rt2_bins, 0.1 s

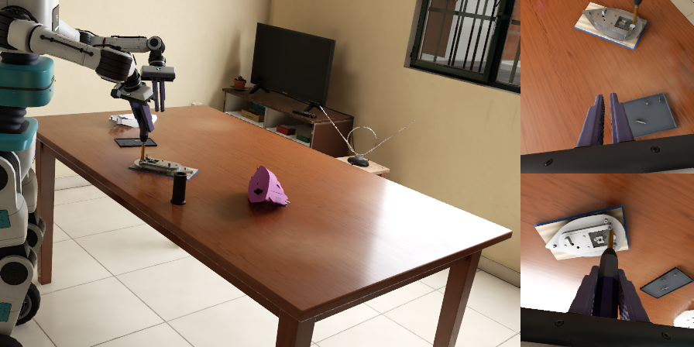R 447 14 147, 33 31 -89, -69 73 0, 29. L 508 277 151, 8 -51 -85, -99 -15 0, 11. Base. Camera 335 -2084 726, 24 92 -32, 97 -21 12

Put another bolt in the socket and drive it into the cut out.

0 128 128 128 128 128 128 217 128 128 128 128 128 128 234 128 128 128
